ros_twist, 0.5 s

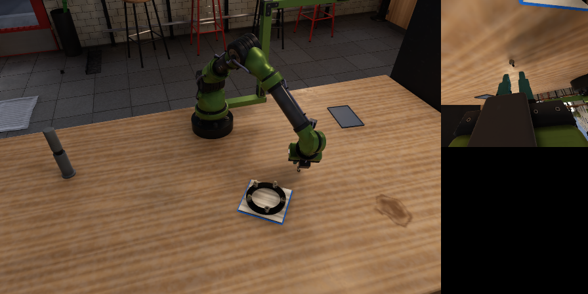R 329 224 46, -52 21 -83, -37 -93 0, 20. Camera 1023 -227 782, -74 19 -65, 26 96 -2

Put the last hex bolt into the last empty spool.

twist: {linear: {x: 0.041, y: -0.016, z: -0.009}, angular: {x: 0.06, y: 0.19, z: -0.09}}
gripper: {position: 0.020}
